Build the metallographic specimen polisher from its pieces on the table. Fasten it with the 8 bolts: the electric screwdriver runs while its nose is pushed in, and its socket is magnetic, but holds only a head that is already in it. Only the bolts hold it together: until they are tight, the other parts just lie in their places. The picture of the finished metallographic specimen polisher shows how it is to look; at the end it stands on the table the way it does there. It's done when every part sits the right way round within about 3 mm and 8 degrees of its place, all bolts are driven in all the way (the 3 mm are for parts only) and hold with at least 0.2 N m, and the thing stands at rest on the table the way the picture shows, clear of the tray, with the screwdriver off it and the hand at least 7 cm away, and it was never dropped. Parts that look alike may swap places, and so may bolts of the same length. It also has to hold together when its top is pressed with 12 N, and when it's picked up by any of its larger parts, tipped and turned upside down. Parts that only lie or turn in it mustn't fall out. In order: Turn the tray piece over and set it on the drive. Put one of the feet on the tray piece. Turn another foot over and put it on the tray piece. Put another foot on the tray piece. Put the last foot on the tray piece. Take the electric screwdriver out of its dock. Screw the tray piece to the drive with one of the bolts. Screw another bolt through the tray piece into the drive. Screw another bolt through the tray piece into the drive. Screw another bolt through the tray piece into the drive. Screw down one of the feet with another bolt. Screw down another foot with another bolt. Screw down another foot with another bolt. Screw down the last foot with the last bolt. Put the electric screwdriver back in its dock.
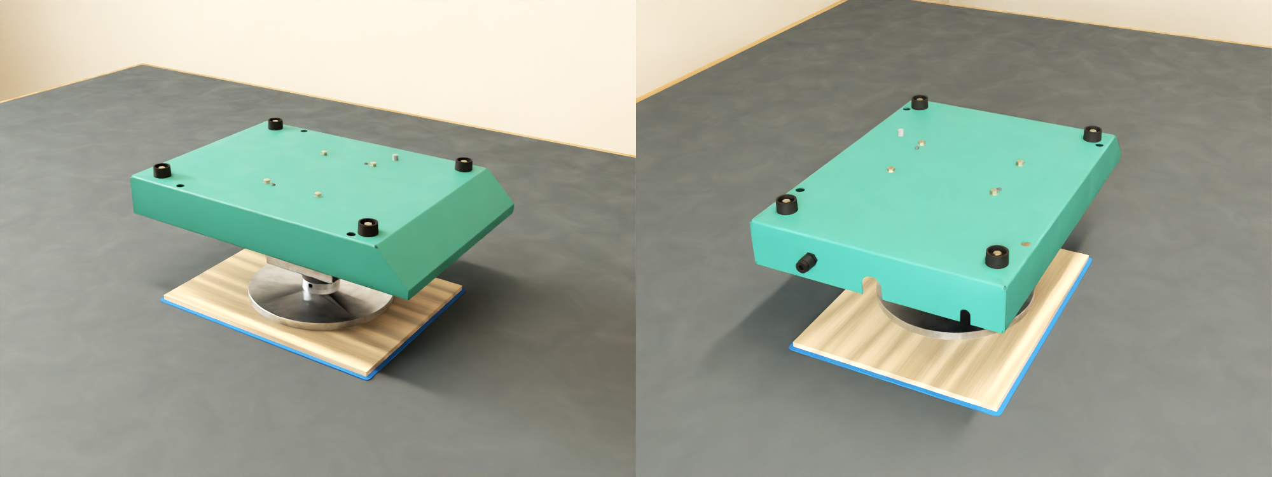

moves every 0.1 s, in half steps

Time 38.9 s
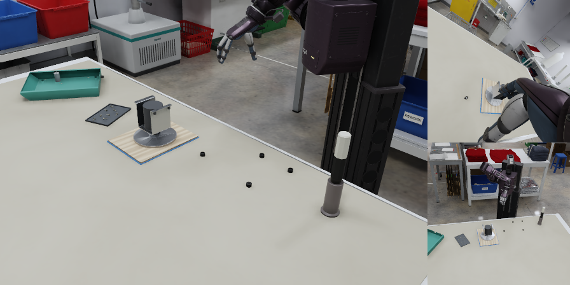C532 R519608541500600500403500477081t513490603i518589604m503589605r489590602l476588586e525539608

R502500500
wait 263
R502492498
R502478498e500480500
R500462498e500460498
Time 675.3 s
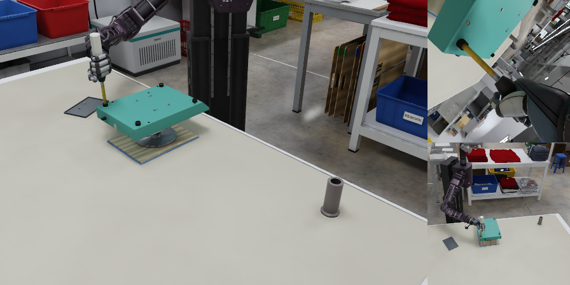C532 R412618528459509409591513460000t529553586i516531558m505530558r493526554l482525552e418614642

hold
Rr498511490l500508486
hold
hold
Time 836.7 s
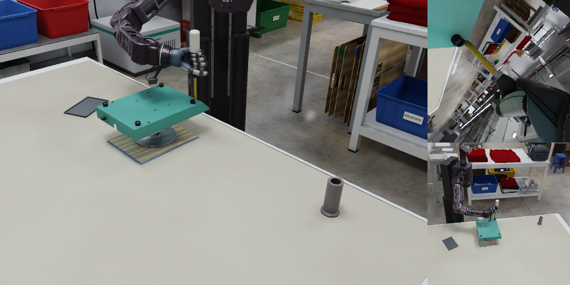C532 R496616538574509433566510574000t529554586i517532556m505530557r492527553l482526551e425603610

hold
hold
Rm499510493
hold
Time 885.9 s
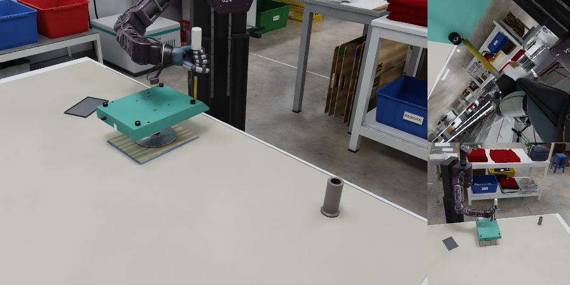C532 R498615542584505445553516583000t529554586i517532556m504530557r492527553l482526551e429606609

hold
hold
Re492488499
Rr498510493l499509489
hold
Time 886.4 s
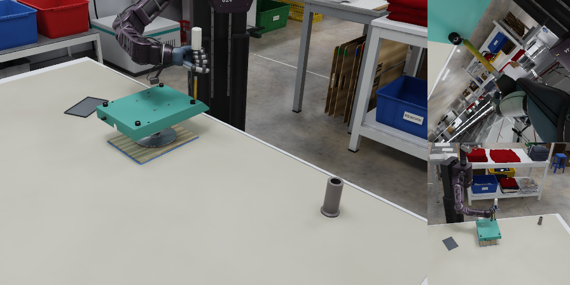C532 R498615542583506445553516583000t529554586i517532556m504530557r492527553l482526551e428604608

Rm500510493
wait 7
Rr499510493
hold
hold
hold
Rr499510492
hold
hold
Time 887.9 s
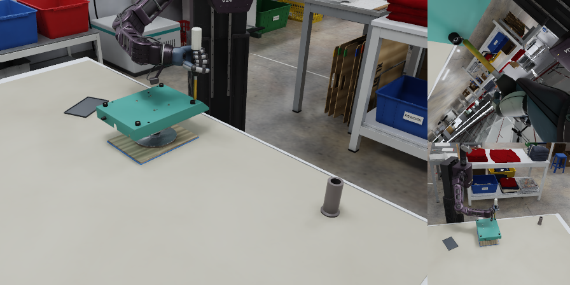C532 R498615542583506445553516583000t529554586i517532556m505530557r492527553l481526551e428604608

hold
hold
Rl500509488
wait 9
Rl500509489
Ri500507492
hold
hold
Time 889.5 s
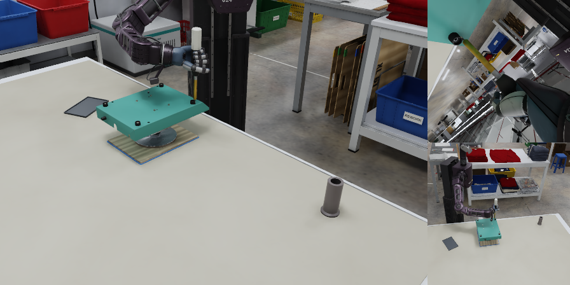C532 R498615542583506445553516583000t529554586i517532557m505530557r492527553l482526551e428604608

R502498504
R502496504
Rl499509489
R502494504r499511493
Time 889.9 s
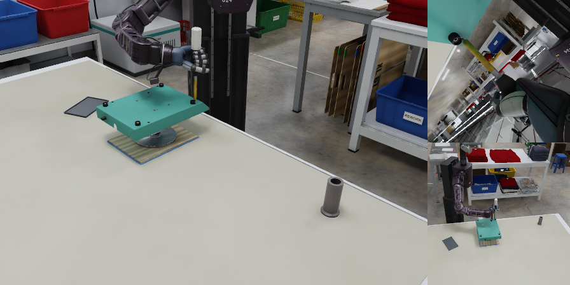C532 R498615542584505445553517583000t529554586i517532557m505530557r492527553l482526551e428604609

R502490504
hold
R502490504
R502492502
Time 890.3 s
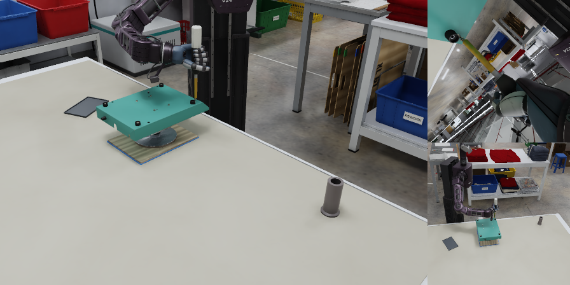C532 R498614542584505445553516583000t529554586i517532557m505530557r493527553l482526551e427604609

Rr498510492
hold
Ri501506491
R502498504500500502500
hold
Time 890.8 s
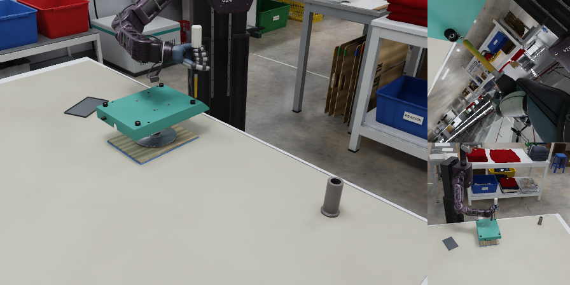C532 R498614542583505445554516583000t529554586i517532557m505530557r492527553l482526551e427604609

Ri500506491
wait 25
Rm499509493
R500494502
R500482502e500484500
R502466502e500466500
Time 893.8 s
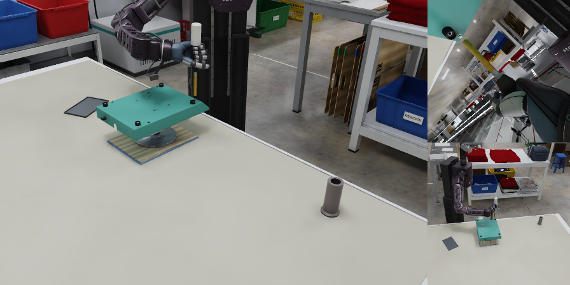C532 R498612542583505445554516583000t529554586i517532557m504530557r492527553l481526551e427603609

R502454504e500452500
R502444504e500442500
R502436502r499510492e500436500
R502434502e502432502
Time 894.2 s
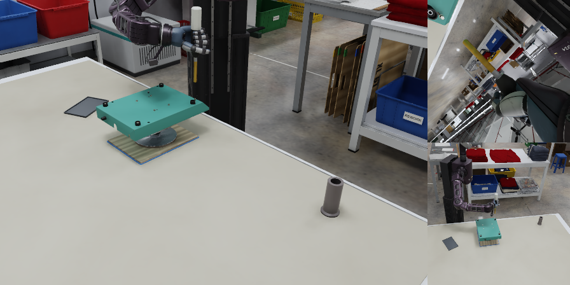C532 R498601542583505445554516583000t529554586i517532557m504530557r492527553l481526551e427592608

R500438504e504434504
R500442502m500510493e509438505
R502452502e511446505
R502468504e512460505
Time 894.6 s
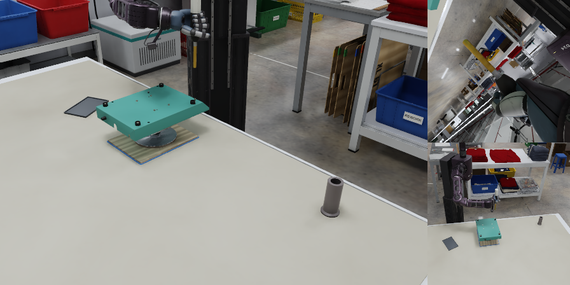C532 R498588542583505445553517583000t529554586i517532557m505530557r492527553l481526551e426580608

R502484504e511476505
hold
Ri500506490
hold
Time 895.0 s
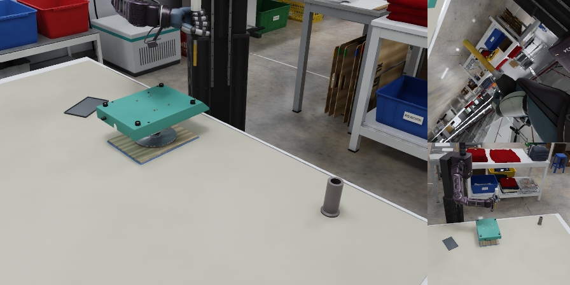C532 R498587542583505445553516583000t529554586i517532556m505530557r492527553l481526551e427577609

hold
hold
hold
R500498500500506502500i500506491
R497506494500522502500
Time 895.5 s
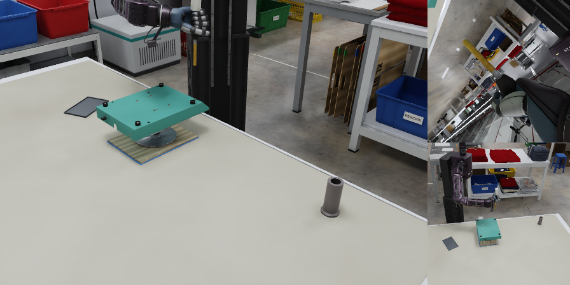C532 R498587541582505444555517582000t529554586i517532556m505530557r492527553l481526551e427577609

R493514491500540500500
R491520489500550500500
R489522489500554502500r499511493
R487522491500556502500
